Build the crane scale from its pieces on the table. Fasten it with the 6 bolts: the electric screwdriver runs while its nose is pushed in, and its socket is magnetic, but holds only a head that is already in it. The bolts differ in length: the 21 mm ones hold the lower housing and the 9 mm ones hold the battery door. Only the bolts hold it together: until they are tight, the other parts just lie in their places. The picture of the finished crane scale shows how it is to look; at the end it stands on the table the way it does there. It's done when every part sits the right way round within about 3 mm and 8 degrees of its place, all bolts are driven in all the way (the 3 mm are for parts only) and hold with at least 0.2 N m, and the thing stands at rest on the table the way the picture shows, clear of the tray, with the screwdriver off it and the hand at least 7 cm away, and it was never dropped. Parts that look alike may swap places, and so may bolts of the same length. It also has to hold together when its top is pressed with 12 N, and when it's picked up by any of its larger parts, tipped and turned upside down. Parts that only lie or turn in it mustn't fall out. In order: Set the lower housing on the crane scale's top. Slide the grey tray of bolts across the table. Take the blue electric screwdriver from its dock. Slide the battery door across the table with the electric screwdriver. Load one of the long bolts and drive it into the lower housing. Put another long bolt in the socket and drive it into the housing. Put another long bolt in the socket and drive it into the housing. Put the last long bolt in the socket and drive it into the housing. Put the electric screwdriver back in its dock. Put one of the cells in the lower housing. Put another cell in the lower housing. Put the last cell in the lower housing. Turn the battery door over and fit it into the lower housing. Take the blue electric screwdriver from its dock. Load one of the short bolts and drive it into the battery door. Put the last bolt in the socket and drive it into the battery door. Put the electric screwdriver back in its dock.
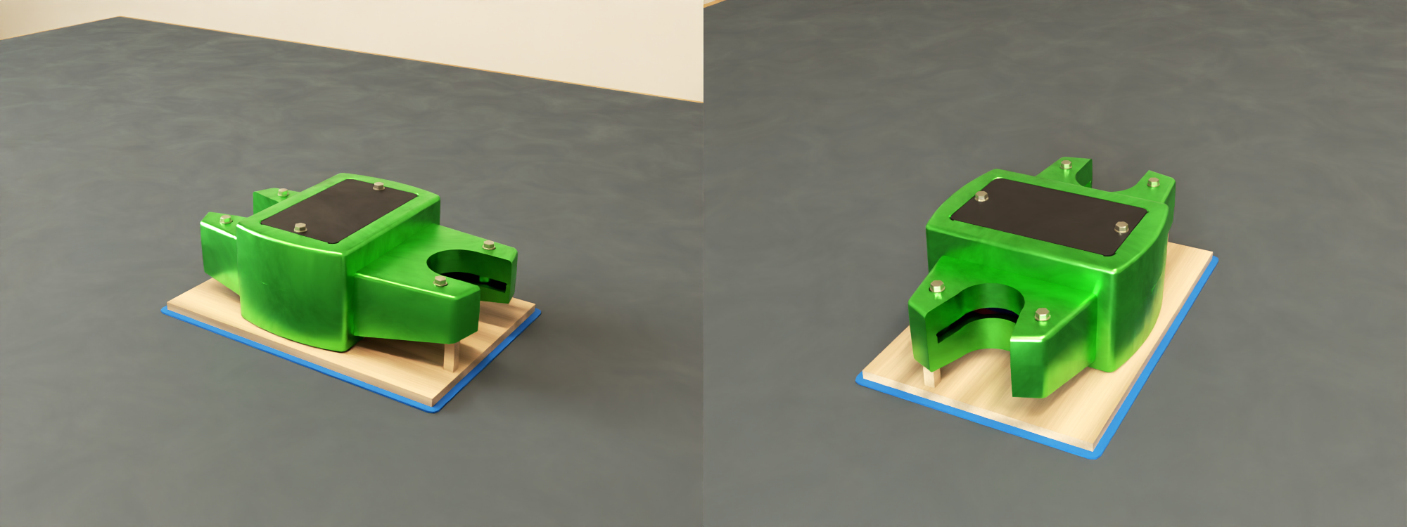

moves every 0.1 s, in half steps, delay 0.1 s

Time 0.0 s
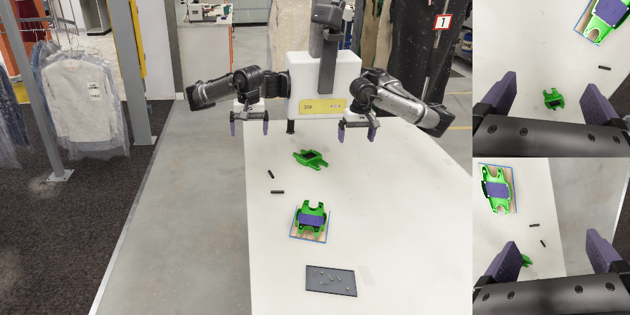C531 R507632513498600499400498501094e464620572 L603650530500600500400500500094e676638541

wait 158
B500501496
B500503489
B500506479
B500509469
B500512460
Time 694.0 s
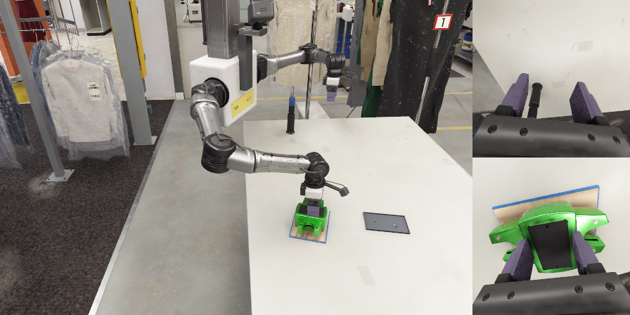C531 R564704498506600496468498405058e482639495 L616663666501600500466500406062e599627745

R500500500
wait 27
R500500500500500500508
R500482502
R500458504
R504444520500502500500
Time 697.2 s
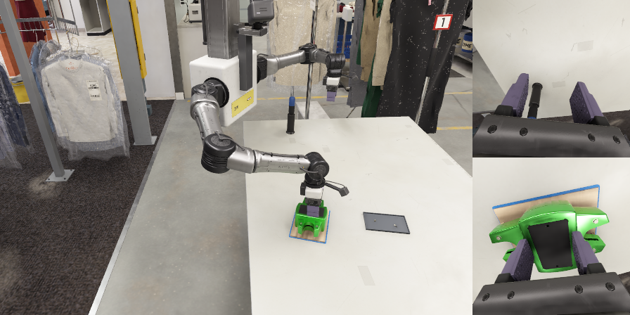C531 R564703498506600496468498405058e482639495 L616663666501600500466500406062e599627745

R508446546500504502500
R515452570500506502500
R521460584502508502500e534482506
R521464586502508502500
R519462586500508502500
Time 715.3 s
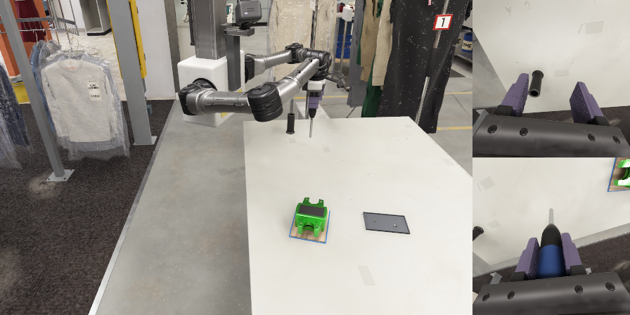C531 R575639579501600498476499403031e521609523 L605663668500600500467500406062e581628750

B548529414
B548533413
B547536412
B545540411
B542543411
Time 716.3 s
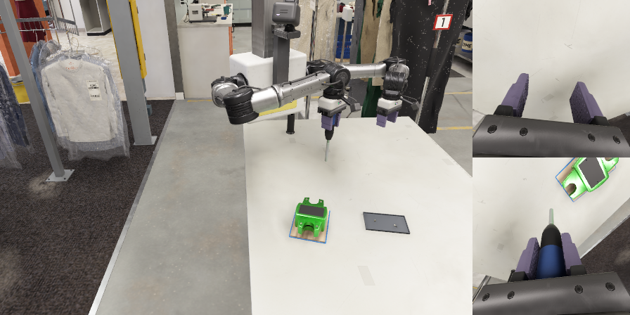C531 R579639531500600498423499437031e501609517 L656663585500600500417500444062e685628664

B519545420
B515544424
B512542427
B509539430
B506535434
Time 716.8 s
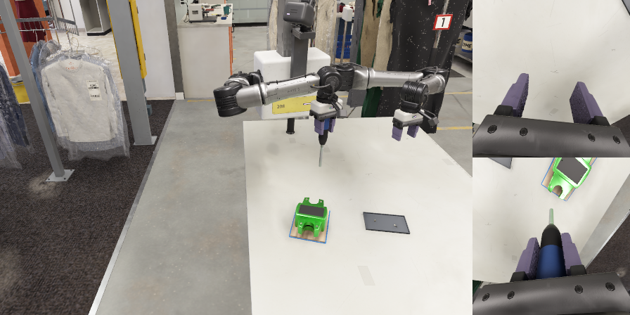C531 R571639524499600498408499461031e493609531 L659663554500600500405500469062e710628620

B504532439
B502529444
B501525448
B500522453
B499519459
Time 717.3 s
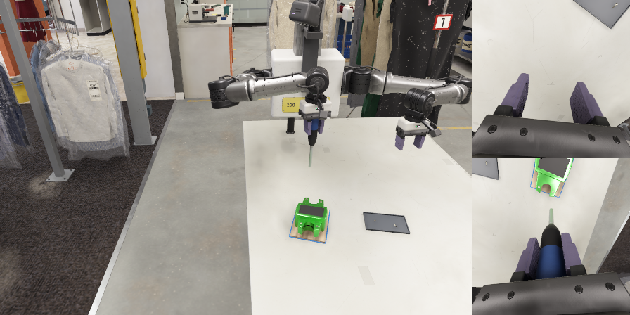C531 R561639524499600498402499481031e487609549 L654663535500600500401500490062e718628587

B498516464
B498513470
B499510476
B499507482
B499505488
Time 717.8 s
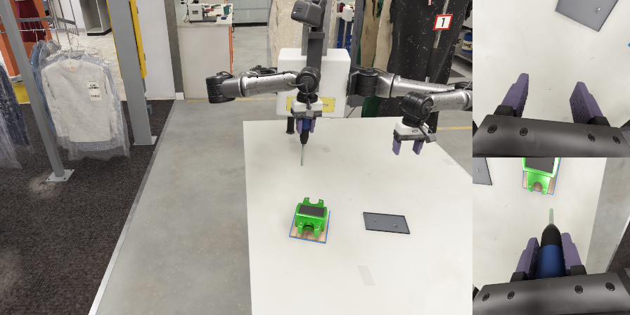C531 R555639527499600498400499493031e484609560 L649663527500600500400500501062e718628570

B500503494
hold
hold
hold
hold
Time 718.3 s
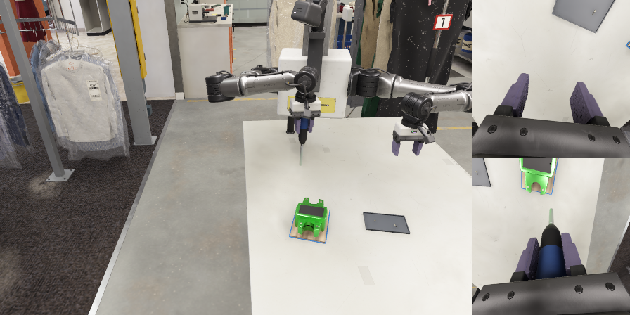C531 R554639527499600498400499494031e483609563 L648663526500600500400500503062e718628567

hold
hold
hold
hold
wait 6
R502500488 L494510490504494500532
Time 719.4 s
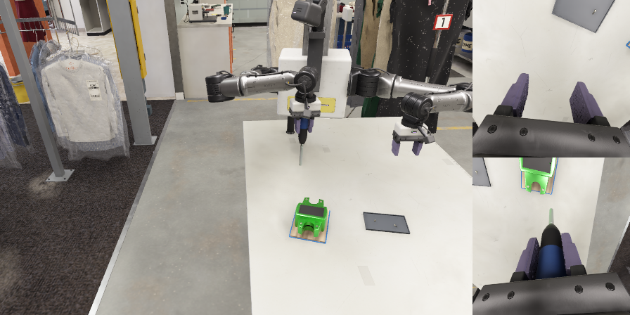C531 R554639527499600498400499494031e483609563 L648663526500600500400500503062e718628567

R508506468 L482526470510484500500
R513512444 L469542452516476500500
R517514428 L461550442518470502500
R517516422 L457556438520466502500
R519516424500500500500 L457558436520466504500
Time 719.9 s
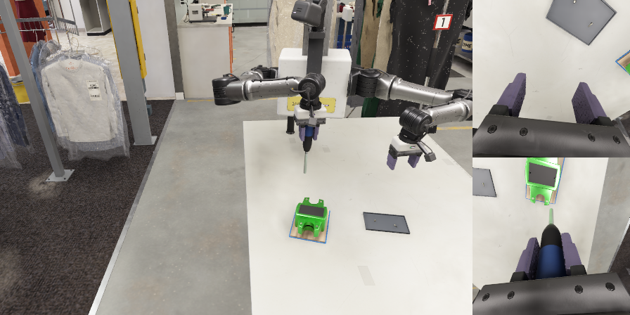C531 R557641515499600499400499494031e489610559 L641672515498599512401500484074e711631558

R517514430 L457560436520466506500
R515510442 L455560434520466506500
R508506462 L459554440518468506500
R502502482 L463544450514472508500e452520467
L474528468510482506500
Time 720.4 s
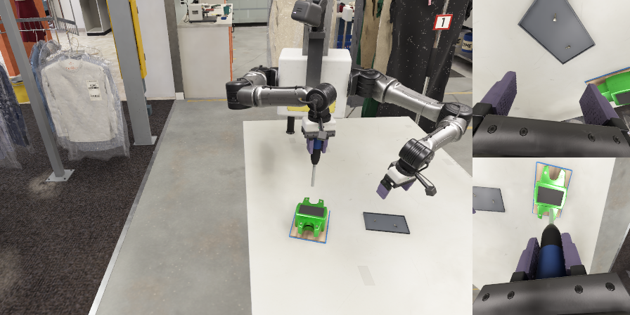C531 R561644501499600499400499494031e501612555 L630687499487595528410501456094e696639545

R500500500 L488512486504492502500
L498504496
hold
hold
hold
hold
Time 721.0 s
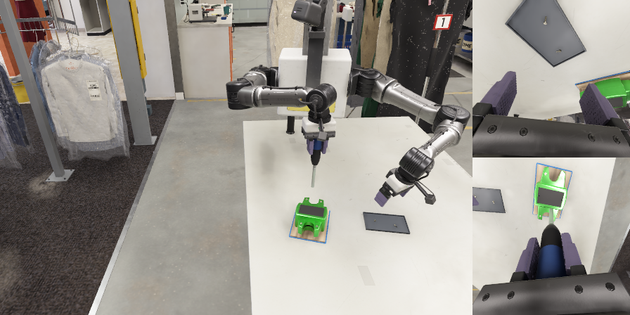C531 R560645501499600499400499494031e502612555 L627690496484594530413501451094e691640542

hold
hold
hold
R500498500
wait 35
L508508492488500494495
L524524480468500484500
L536538472454502476500
L540544470446502471495
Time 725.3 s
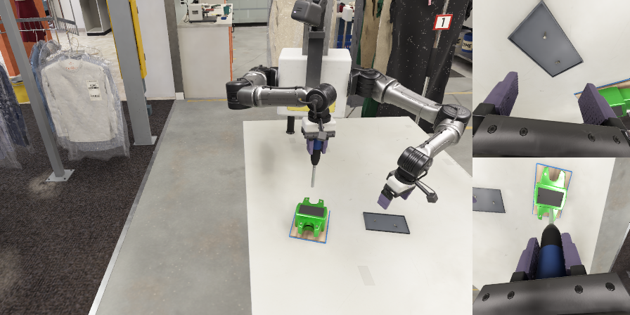C531 R560645501499600499400499494031e502612555 L631693493492598515413500451089e693640543

L536548470446502471500
L534552472450500471495
L524554480462500480500
L514552490478500488495
L506550496490502496500e496514500
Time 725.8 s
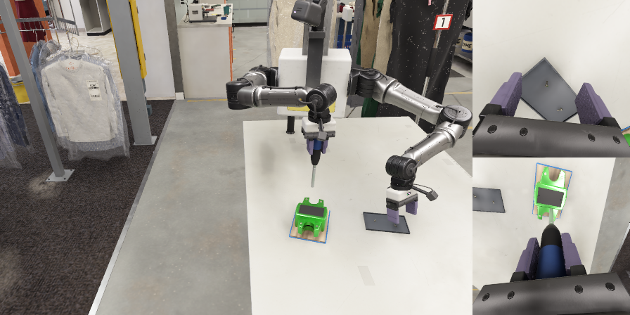C531 R560645501499600499400499494031e502612555 L639706487514596475412500452075e697643546

L502546500496500498495
L500532500
L500516500500500500495
hold
L500500500500500500495
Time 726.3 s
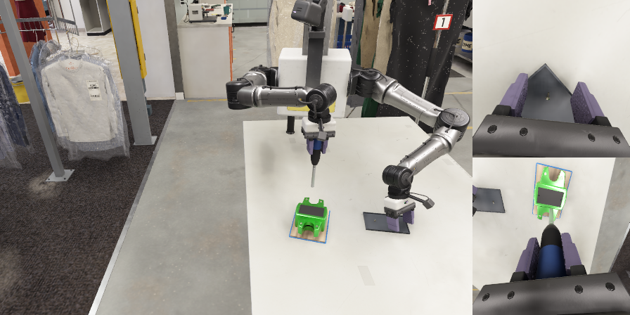C531 R560645501499600499400499494031e502612555 L639714487515595472412500452065e696646546

hold
L498500500500500500495
hold
L500500500500500500495
hold
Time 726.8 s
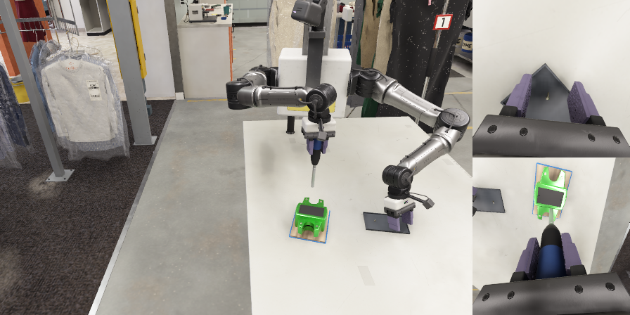C531 R560645501499600499400499494031e502612555 L639714487515595472412500452050e696646546

L500498500500500500495
hold
L500500498500500500495
hold
L500500500500500500495
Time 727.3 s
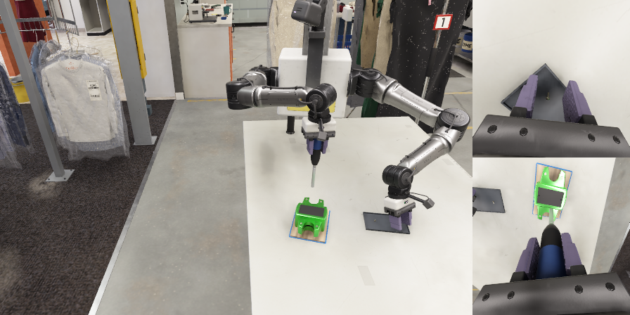C531 R560645501499600499400499494031e502612555 L639714487515595472412500452040e696646546

hold
L500500500500500500495
hold
L500500498500500500495
hold
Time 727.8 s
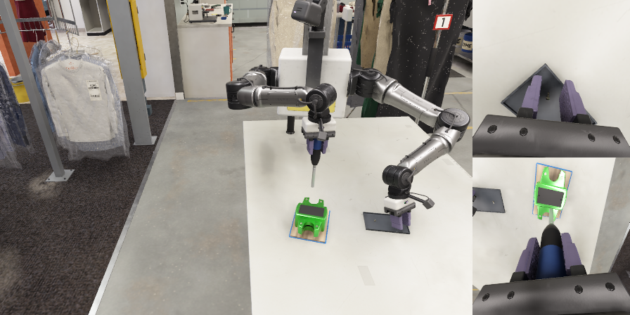C531 R560645501499600499400499494031e502612555 L639714487515595472412500452026e696646546

L500500500500500500495
hold
L500500500500500500495
hold
hold
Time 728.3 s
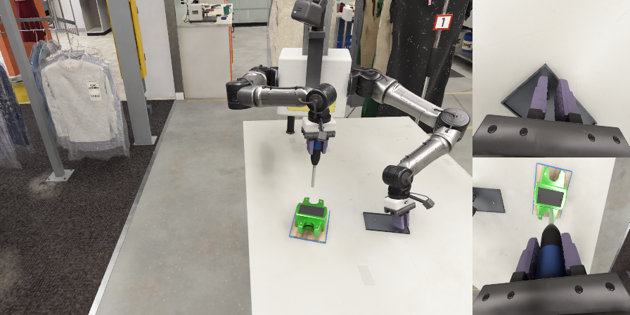C531 R560645501499600499400499494031e502612555 L639714487515595472412500452015e696646546

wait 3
L500500500500500500503
L500506500500496500500
L502510500500494500500
L502512500
L502510498500496500503
L500512498500498500495
L500510500
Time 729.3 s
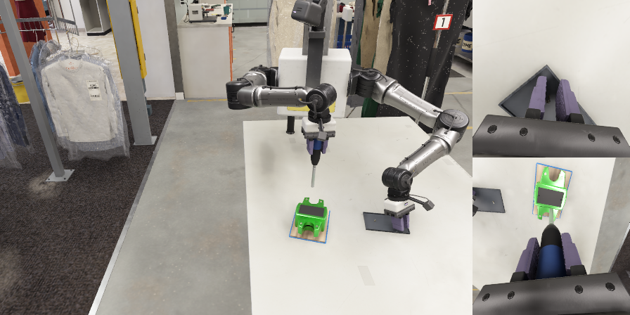C531 R560645501499600499400499494031e502612555 L640717487516595473414500449018e695648546

hold
L498500500
hold
hold
hold
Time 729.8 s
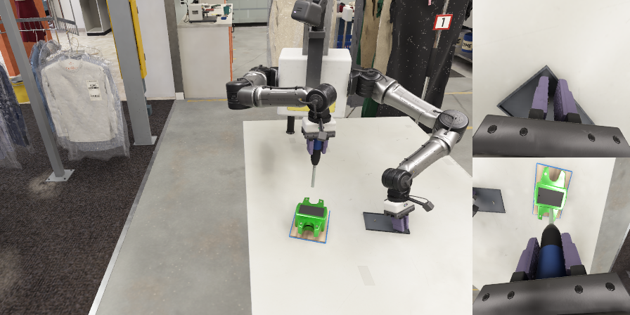C531 R560645501499600499400499494031e502612555 L640717487516595473414500449013e695648546

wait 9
L502500500500500500496
hold
L500500500500500500495
L500500500500500500504
L500500498500500500504
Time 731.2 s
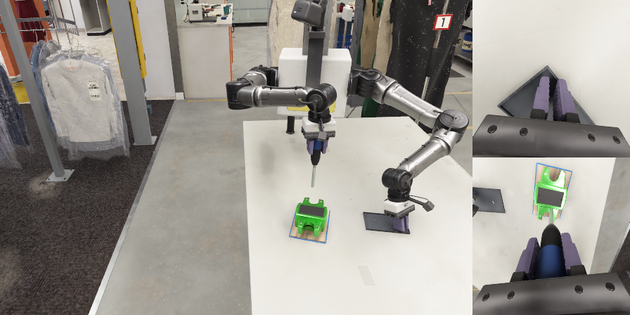C531 R561645501499600499400499494031e502612555 L640717487516595473414500449006e695648546

L500500498500500500504
hold
hold
L500500500500500500504
hold
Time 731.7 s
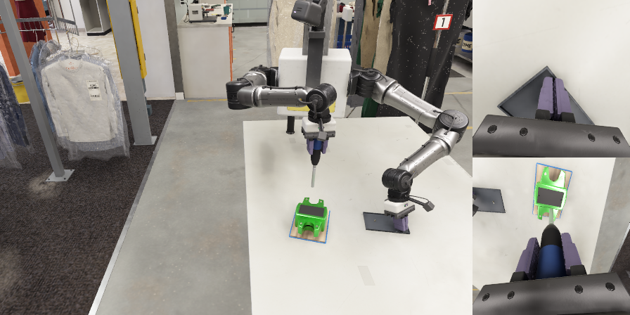C531 R560645501499600499400499494031e502612555 L640717487516595473414500449002e695648546

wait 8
R502498502 L500498500
R522498512500490500500 L498478502504500502500
R546498528500480500500 L498452508508500506500
R568498541500472500500 L494436522524500514500
R580498545500470500500 L488436540542500524500
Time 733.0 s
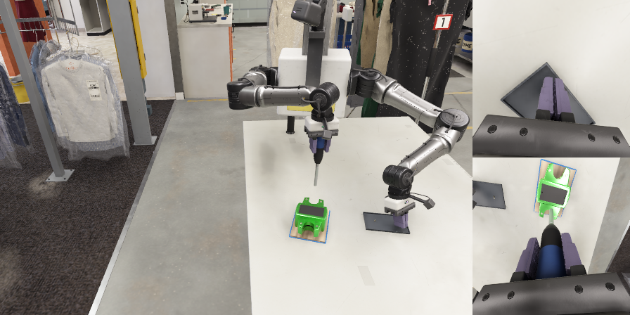C531 R565645503499600499401498487031e503613554 L639713488514596476414500449002e696646546

R582498547500468500500 L481446554552500531500
R579498549502466500500 L477458560556500533500
R579498549502466500500 L473472566556500533500
R581500549500468500500e554492495 L473484570556500533500
R583500549500468498500 L473492574556500533500
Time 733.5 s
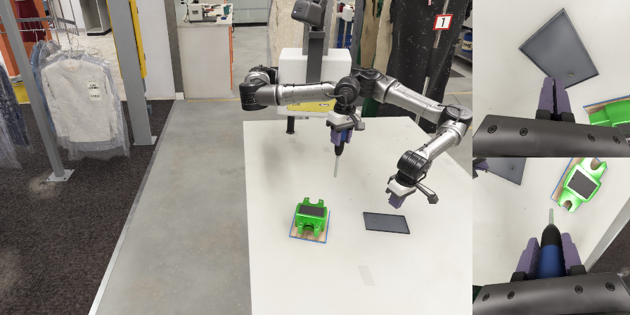C531 R586644516499600499409498459031e515613552 L635700501489598518414500449002e699643548

R583500549500466500500 L471494576556500533500
R581500549500466500500 L469494576556500533500
R579498549500466500500 L471492576556500531500
R578500545502468500500 L475492568548500529500
R576506541502470500500 L477494556540500524500e502522508
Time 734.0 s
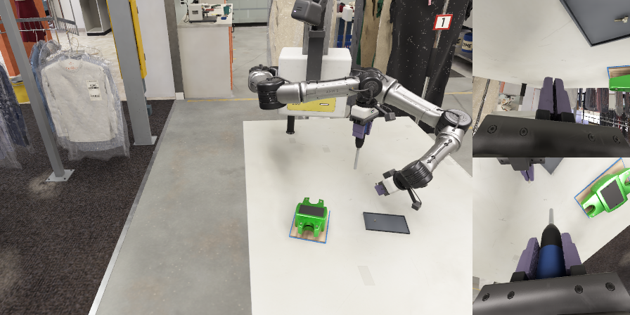C531 R608645528499600499426498433031e531612552 L627698521464570561414501449002e700650551

R560518521500480498500 L488496534524500514500
R540532500498488498500e536512504 L496498512510500504500
R522538484
R514534482 L498500498
R508520488
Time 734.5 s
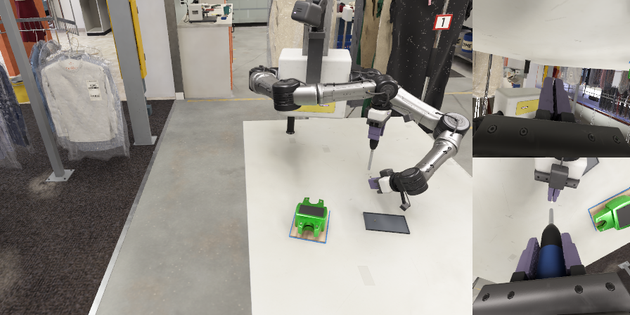C531 R622651532500600499438499422031e544615553 L624697529457553573414501449002e700653552

hold
R498500498
hold
hold
hold
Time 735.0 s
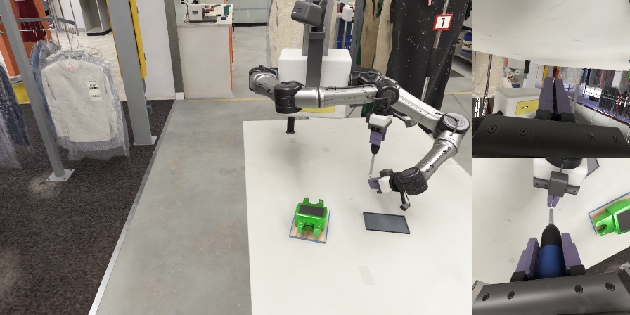C531 R622654531500600499438499422031e545616553 L624697529457553573414501449002e700653552

hold
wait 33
R500498500500516500500
R500498500500546500500
R500500500500568500500
R500500500500576500500e500492500
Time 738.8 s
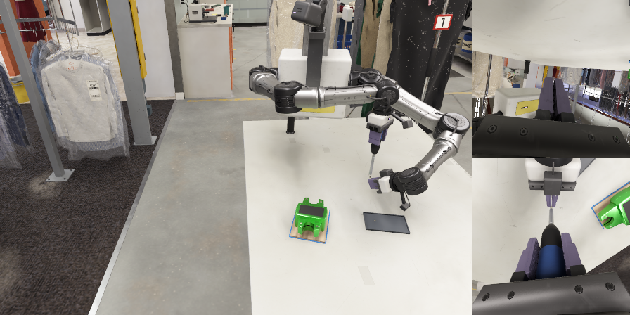C531 R622654531500600499422499437031e545616553 L624697529457553573414501449002e700653552

R500500500500576500500
R500498500500576500500
R500498500500576500500
R500498500500576500500e498492500
R500500500500576500500
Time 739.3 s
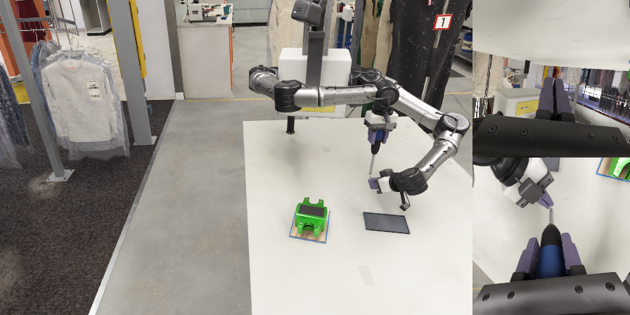C531 R622654531499600499400499502031e544615553 L624697529457553573414501449002e700653552

R500500498500576500500
R500500500500576500500e498494502
R500498500500576500500 L500498500
R500498500500560500500
R500498500500530498500
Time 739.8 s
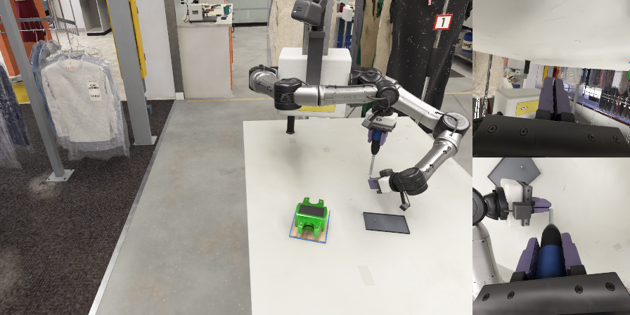C531 R622654532498600500424499565031e544614553 L624697529457553573414501449002e700653552

hold
R500500500500500500500
hold
hold
hold
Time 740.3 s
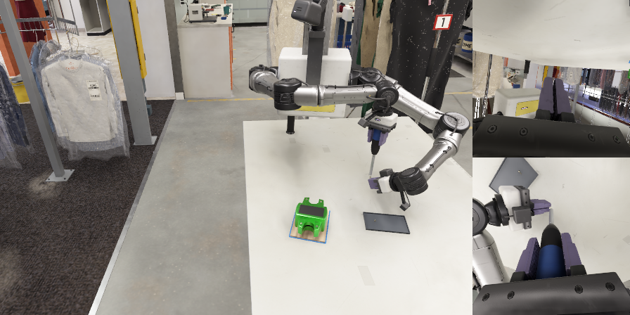C531 R622654532499600500429499570031e544614553 L624697529457553573414501449002e700653552

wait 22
R500500498
R500504496
R500508496
R500508498
R500508500
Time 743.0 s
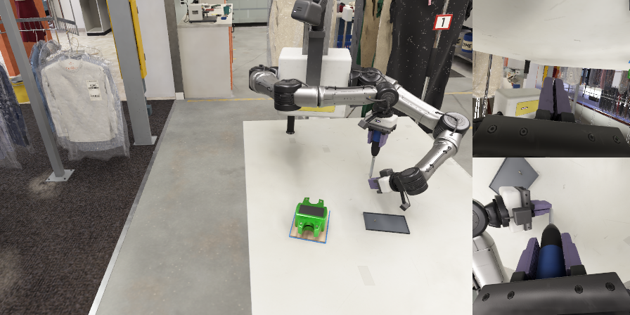C531 R622656531499600500429499570031e544614553 L624697529457553573414501449002e700653552

R500508500
hold
R500496500
hold
hold
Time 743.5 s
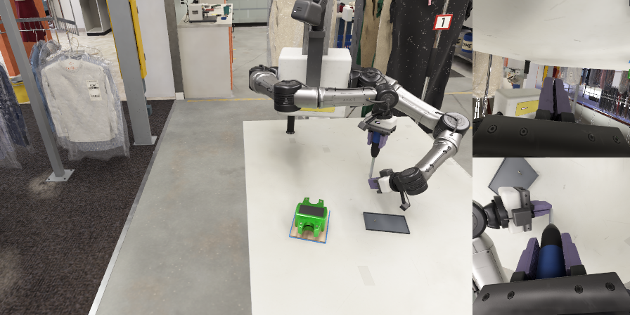C531 R622657531499600500429499570031e544615553 L624697529457553573414501449002e700653552

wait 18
R500500500
R500502500500496500500
R500502500500480500500
R500502498502468500500
R500502496502462500500
R500500500500462500500
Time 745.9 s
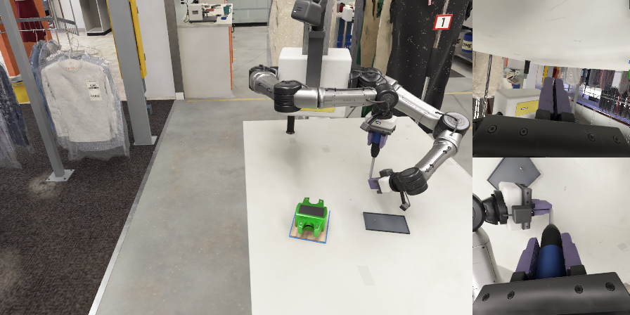C531 R622657531499600500420499561031e544616553 L624697529457553573414501449002e700653552

R500500502498462500500
R500502500500462500500 L500498500500500500504
R500502496502462500500
R500500498500462500500
R500500502498462500500
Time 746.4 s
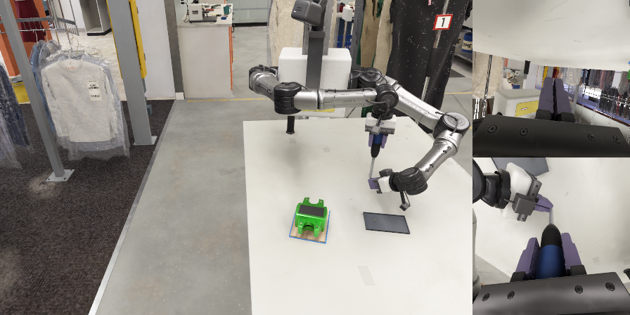C531 R622657531499600500404499530031e544617552 L624697529458554573414501449002e700653552

R500500502498462500500
R500500500500462500500
R500500500500462500500
R504500498500462502500
R504500500500462502500
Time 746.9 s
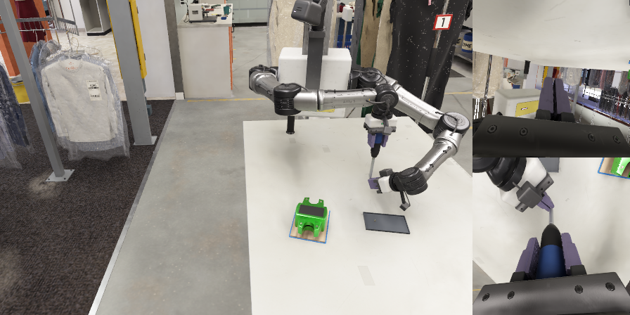C531 R622657531499600499400499495031e544618552 L624697529458554573414501449002e700653552

R502500500500464500500
R498500500500464498500
R500500498502462500500
R500500500500462500500 L500498498
R502500500500462500500
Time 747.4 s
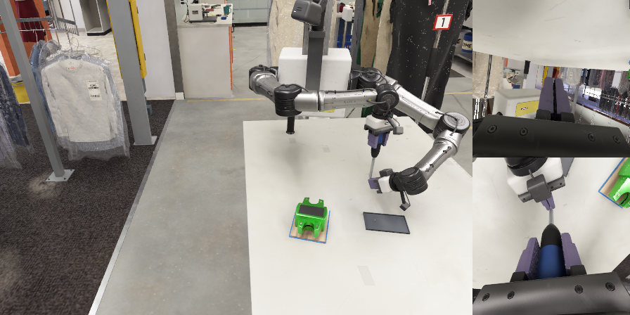C531 R622657530499600499408499461031e545619552 L624697529457554573414501449001e700653552

R500500500500462500500
R500502500500462500500
R500500500500462500500
R500500498502462500500
R500500500500474500500
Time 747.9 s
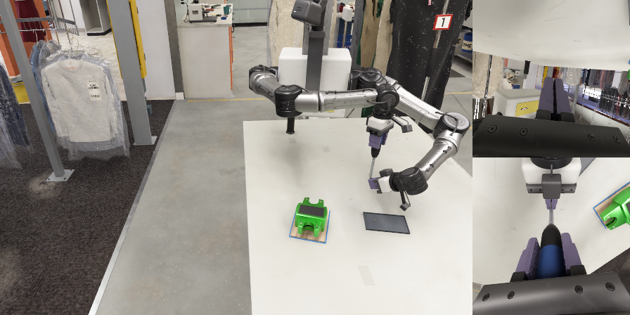C531 R623657530500600499427499432031e545620552 L624697529458554573414501449001e700652552

R500500500500500500500
R500500500500518500500
hold
R500500500500506500500
hold
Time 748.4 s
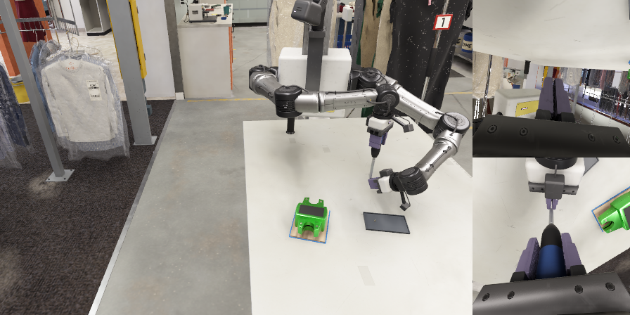C531 R623657530500600499429499430031e545620552 L624697529458554573414501449002e700652552

hold
Re516582502
hold
L502500502502500500500
hold
